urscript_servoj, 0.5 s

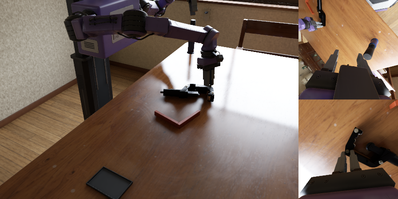R joints 103 3 63 64 -52 -86 -68, 599 -9 51, 15 -10 -98, -50 -87 1, 15. L joints 150 111 70 127 -24 -127 -74, 356 377 266, 35 -38 -85, -43 74 -51, 59. Torso joints 638. Camera 880 -1028 600, -43 73 -53, 87 50 -1
servoj([1.7942, 0.0523, 1.0917, 1.1194, -0.9073, -1.4989, -1.1795]) # right
rq_move(215) # right
servoj([2.6162, 1.9357, 1.2209, 2.2172, -0.4192, -2.2111, -1.2972]) # left
rq_move(94) # left
set_torso([0.638])

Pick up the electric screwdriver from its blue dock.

servoj([2.4835, 2.1799, 1.4307, 2.1483, -0.3257, -2.1917, -0.8708]) # left
